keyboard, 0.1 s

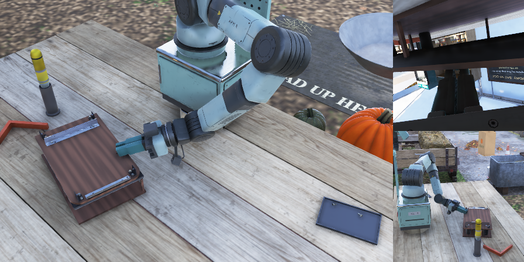R -214 781 824, -96 23 -16, 16 0 -99, 6. Camera 871, -1 66 75, 100 1 0

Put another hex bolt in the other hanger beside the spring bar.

> r1 x6
